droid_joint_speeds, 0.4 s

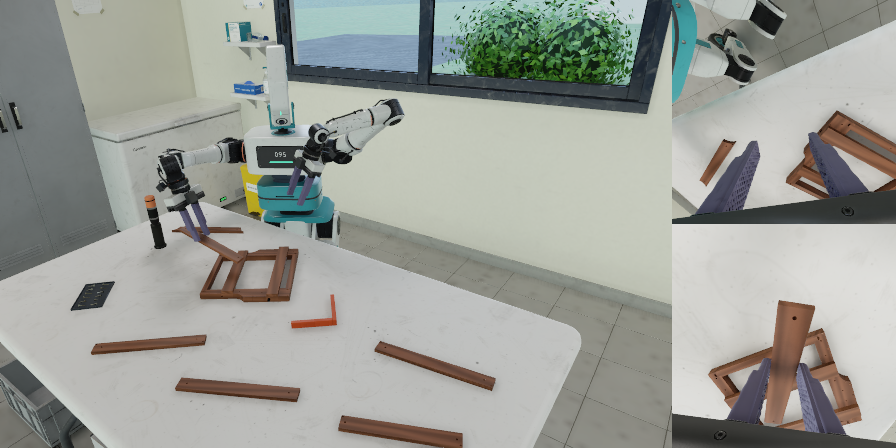R joints 98 32 -80 63 101 -94 -32, 594 -187 137, 6 27 -96, -91 41 6, 35. L joints -31 135 53 121 137 -60 10, 363 102 186, 7 -39 -92, 72 65 -22, 66. Torso joints 204. Base. Camera 1988 509 875, -89 -14 -44, -14 99 -4

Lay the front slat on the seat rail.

[-0.07, -0.36, 0.07, 0.00, 0.22, -0.20, -0.56, 0.85, 0.00, 0.00, 0.00, 0.00, 0.00, 0.00, 0.00, 0.49, -0.002, 0.000, 0.000, 0.000]
